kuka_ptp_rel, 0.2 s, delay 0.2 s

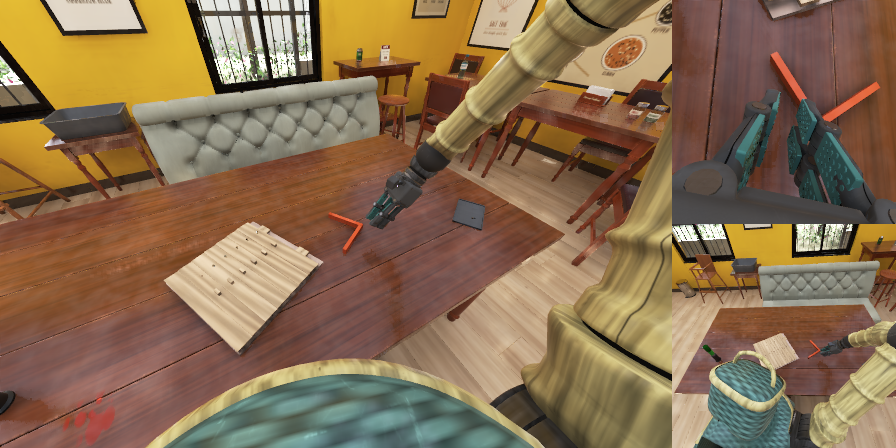R joints 154 18 -7 121 29 -45 50, 600 -238 92, -4 56 -83, 100 6 0, 20. Torso joints 457. Base. Camera 131 -17 550, 71 -14 -69, -20 -98 0

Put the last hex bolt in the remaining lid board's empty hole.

PTP_REL {A1 0.15, A2 -0.73, A3 -4.03, A4 -1.29, A5 -1.71, A6 0.26, A7 0.30}
